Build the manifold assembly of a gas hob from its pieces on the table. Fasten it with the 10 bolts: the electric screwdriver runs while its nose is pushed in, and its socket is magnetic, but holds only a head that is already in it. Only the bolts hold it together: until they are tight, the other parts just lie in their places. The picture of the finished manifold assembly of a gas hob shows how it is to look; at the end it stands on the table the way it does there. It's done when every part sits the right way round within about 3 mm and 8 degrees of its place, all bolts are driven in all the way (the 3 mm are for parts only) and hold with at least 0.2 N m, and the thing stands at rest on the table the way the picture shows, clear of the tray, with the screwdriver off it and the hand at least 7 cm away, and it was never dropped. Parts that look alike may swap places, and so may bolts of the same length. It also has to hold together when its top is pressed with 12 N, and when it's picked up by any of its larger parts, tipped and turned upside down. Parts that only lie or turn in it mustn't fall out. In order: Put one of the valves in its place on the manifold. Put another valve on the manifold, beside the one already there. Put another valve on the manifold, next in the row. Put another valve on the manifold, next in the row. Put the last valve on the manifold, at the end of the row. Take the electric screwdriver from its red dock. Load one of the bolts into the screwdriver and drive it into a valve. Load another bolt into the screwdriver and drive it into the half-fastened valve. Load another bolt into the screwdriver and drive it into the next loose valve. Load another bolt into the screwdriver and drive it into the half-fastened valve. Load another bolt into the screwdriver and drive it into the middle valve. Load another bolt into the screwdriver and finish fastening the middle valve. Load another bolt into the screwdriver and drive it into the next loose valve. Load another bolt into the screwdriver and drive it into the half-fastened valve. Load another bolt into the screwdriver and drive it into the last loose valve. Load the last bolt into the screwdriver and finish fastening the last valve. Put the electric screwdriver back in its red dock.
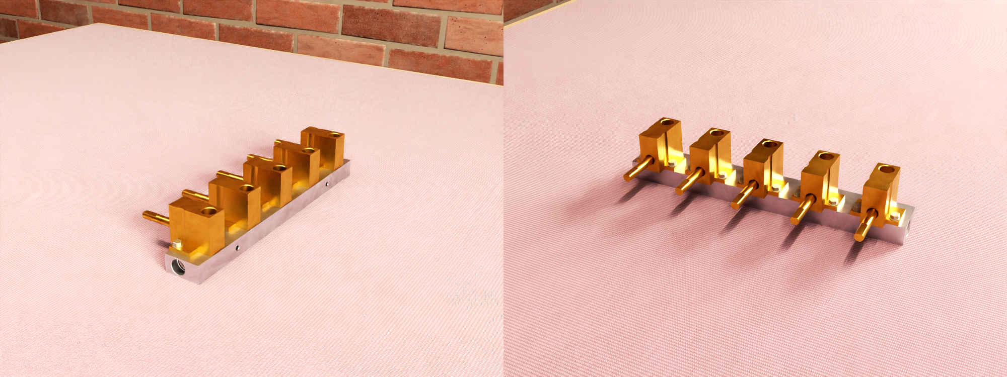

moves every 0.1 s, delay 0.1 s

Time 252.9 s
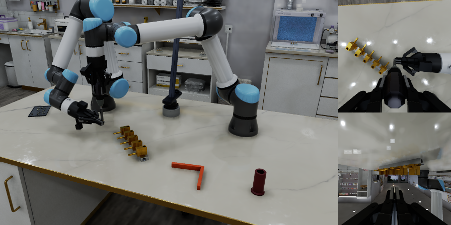C523 R422647561589531466536500593003 L423608559501600500408500540033

L502500502
L500500503
L499500502
L498500501
L498500499
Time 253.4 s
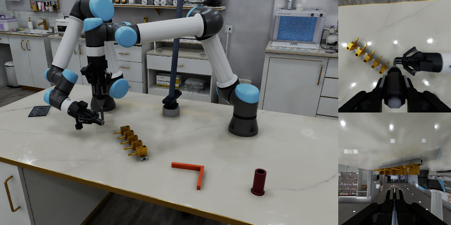C523 R422647561589531466536500593003 L424608560501600499408501540033

L499500498
hold
R500499500 L501499500
hold
hold
